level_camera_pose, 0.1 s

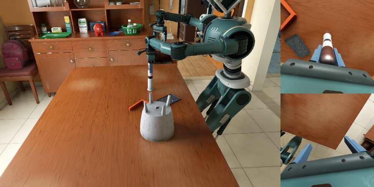R 150 449 1722, 0 100 0, -63 0 78, 108. L 59 560 1366, 0 100 0, -4 0 100, 36. Base. Camera 716, -1 48 88, 100 3 0
R538612680500600500437500578108 L515640591500600500496500600036 B500500500

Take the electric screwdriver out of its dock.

L515640592500600501496499600000
